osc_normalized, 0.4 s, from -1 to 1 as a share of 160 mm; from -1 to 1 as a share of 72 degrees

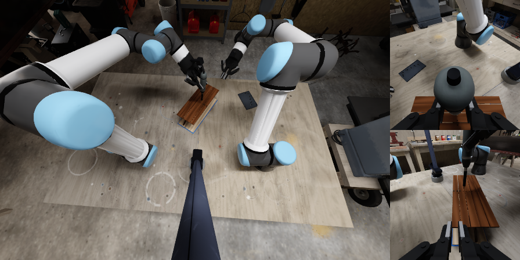R 536 -140 205, -75 44 -50, 51 86 0, 10. L 382 2 297, -35 -64 -68, -87 50 -2, 31. Camera -103 4 839, 37 3 -93, 7 -100 0

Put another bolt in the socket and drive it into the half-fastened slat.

[0.000, -0.001, 0.000, 0.000, 0.000, 0.000, 0.77, -0.004, 0.003, -0.044, 0.000, 0.000, 0.000, 0.76]
